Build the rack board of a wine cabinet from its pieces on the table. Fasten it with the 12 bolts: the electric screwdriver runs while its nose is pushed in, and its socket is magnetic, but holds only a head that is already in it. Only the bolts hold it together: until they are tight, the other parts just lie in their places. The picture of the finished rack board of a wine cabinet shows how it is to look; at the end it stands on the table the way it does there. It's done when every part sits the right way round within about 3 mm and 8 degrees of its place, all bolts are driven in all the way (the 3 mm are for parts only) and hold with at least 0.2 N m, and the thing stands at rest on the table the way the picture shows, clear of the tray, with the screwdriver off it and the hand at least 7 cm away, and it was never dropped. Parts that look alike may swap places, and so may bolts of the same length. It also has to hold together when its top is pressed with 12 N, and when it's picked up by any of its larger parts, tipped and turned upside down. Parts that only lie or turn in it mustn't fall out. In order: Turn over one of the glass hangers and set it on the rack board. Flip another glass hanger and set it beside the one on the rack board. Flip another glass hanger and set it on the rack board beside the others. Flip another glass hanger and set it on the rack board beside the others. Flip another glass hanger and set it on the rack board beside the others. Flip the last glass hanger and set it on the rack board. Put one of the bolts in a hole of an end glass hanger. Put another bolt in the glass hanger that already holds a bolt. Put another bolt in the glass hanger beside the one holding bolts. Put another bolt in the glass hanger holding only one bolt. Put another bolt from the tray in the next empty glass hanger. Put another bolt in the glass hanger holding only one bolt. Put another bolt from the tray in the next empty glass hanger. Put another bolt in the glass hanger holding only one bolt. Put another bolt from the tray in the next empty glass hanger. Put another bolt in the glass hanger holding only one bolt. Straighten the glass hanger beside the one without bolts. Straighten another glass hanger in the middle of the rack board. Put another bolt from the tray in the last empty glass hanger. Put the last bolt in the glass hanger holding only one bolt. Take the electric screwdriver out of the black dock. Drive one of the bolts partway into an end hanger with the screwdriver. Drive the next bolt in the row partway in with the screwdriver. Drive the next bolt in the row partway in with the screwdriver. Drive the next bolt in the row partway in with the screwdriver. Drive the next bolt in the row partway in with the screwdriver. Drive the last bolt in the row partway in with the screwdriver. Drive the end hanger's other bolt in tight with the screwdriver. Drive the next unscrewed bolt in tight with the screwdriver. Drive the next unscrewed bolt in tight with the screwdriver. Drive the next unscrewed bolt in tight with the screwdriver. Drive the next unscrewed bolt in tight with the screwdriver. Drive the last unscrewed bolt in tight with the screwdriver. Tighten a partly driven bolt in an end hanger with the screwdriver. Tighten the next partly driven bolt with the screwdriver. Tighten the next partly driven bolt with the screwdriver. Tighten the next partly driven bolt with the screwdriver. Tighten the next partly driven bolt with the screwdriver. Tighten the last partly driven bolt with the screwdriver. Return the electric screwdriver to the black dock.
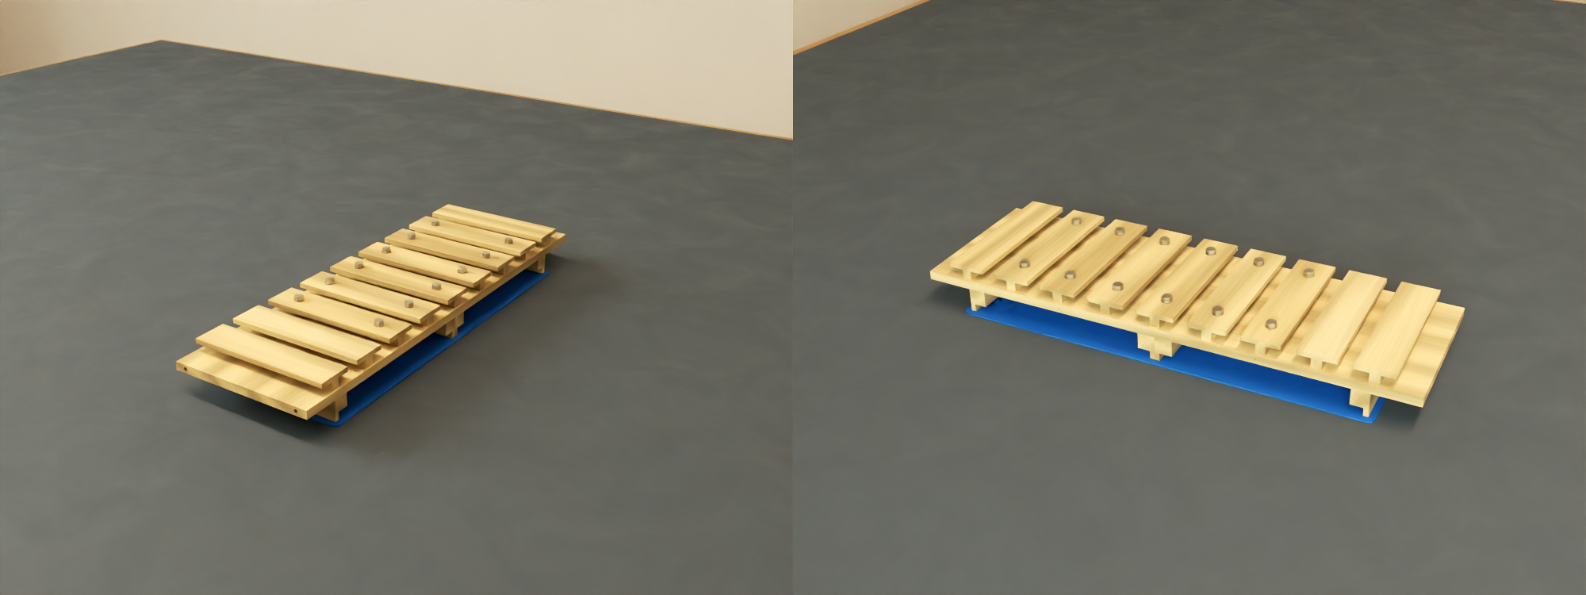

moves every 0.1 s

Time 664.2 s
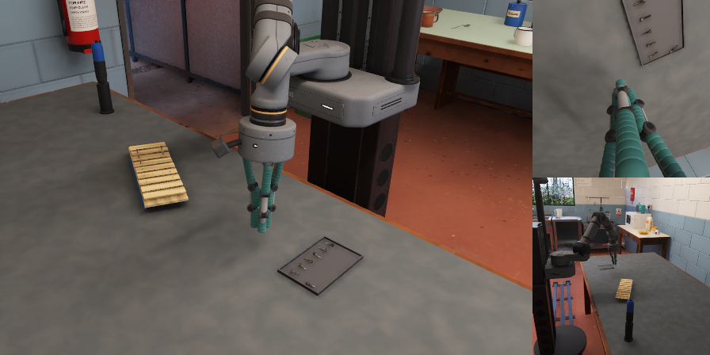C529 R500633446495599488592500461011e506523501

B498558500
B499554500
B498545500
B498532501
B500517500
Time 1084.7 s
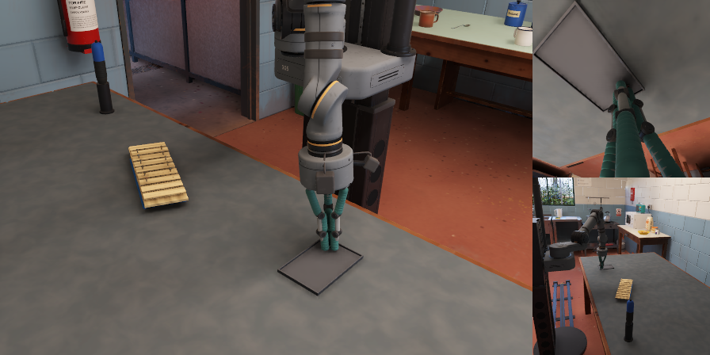C529 R532649453511599492422514561006e522521483

hold
hold
R500500500
hold
hold
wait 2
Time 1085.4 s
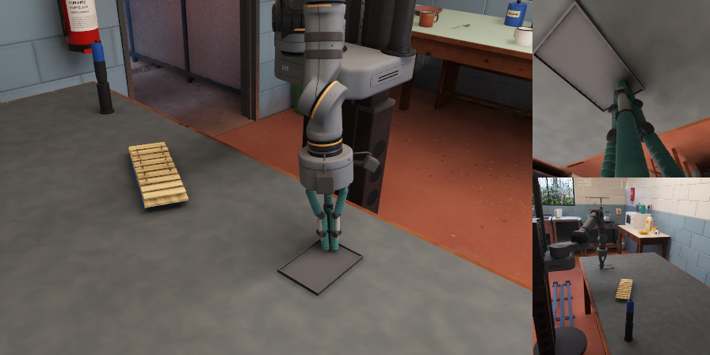C529 R532649453511599492422514561005e522521483

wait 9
R500499500
R500497500
R499494500
R499490501500498500500
R497488503500494499500
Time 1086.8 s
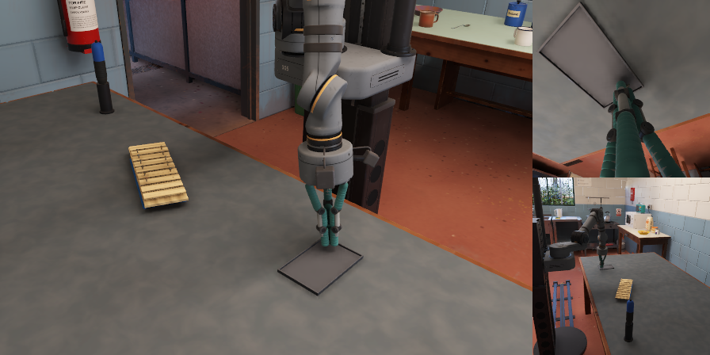C529 R531645454511599492421514559005e522519484

R494488506499487498500
R489490508499479497500
R483494510499471496500
R480496511499465495500
R480498512499463494500
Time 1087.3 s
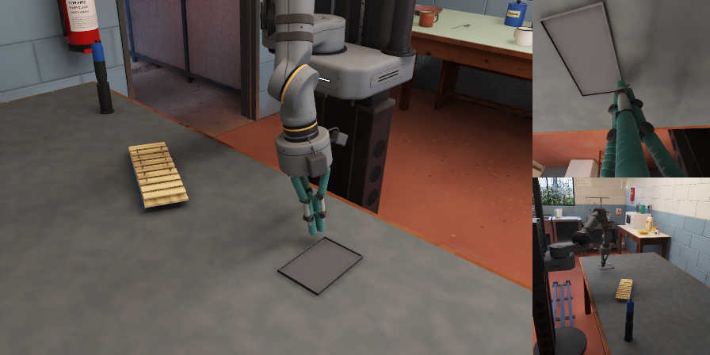C529 R524641459520598497403520514005e511517490

R480498513500462494500
R480497513501461494500
R480497513502461494500
R480497513502461495500
R480497512503461496500
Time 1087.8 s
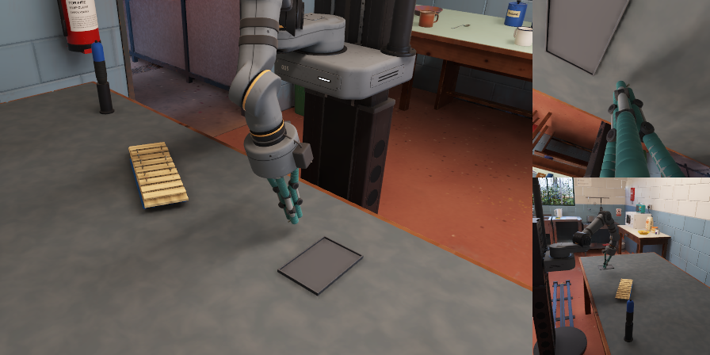C529 R513639466526595517420531448005e499522490

R480498512504461497500
R481499513504461497500
R482499512504461497500
R482498512505461498500
R482498512506460499500
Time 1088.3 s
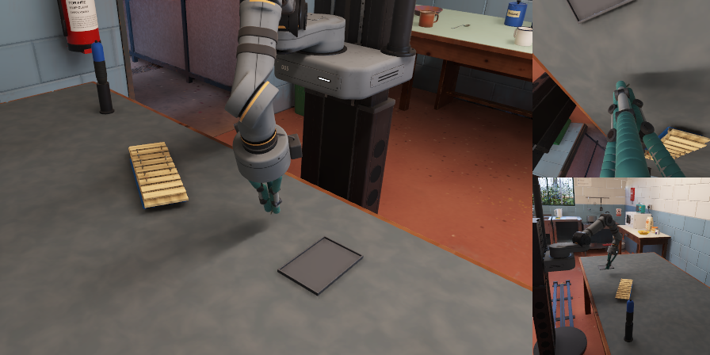C529 R502638473511592539475540412005e499528486

R482498513506460500500
R481497513505460501500
R480497513505461502500
R480497513506462503500
R480498513508463504500
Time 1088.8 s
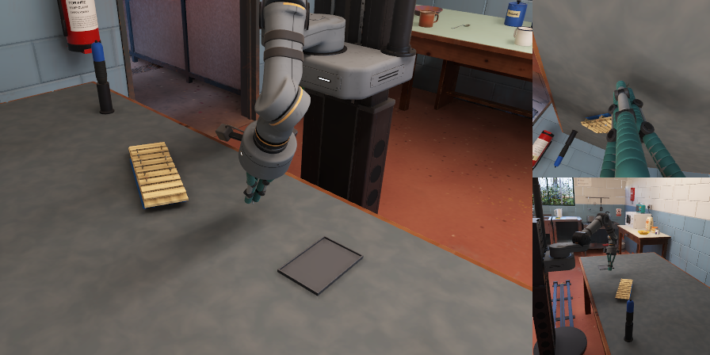C529 R491637480478587545537550421005e507528484

R479498515509465506500
R477497517510468508500
R475496519511471511500
R474496519511473514500
R473496519511474516500
